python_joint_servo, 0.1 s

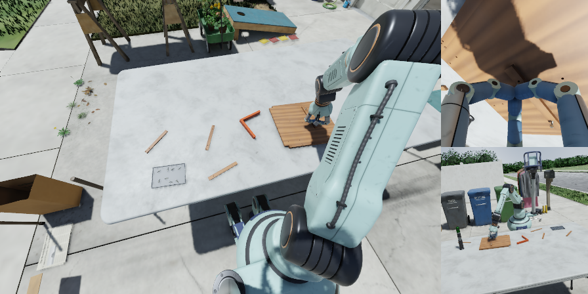R joints 36 34 96 -23 34 -37, 382 -402 40, -6 -35 -93, 93 31 -18, 0, tips 0 -8 132, 7 4 132, -6 4 132. Torso joints 180. Base. Head -14 62. Camera 41 194 650, 46 -11 -88, -24 -97 0
arm.servo_j([0.636, 0.602, 1.676, -0.398, 0.588, -0.639])
arm.gripper.move(0.000)
arm.move_thumb(0.000, -0.008, 0.132)
arm.move_index(0.007, 0.004, 0.132)
arm.move_middle(-0.006, 0.004, 0.132)
torso.move(0.180)
base.move(0.000, 0.000, 0.000)
head.move(-0.245, 1.081)

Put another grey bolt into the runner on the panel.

arm.servo_j([0.638, 0.610, 1.676, -0.402, 0.581, -0.635])
arm.move_thumb(0.000, -0.006, 0.131)
arm.move_index(0.001, 0.001, 0.127)
arm.move_middle(-0.004, 0.003, 0.131)
head.move(-0.247, 1.079)
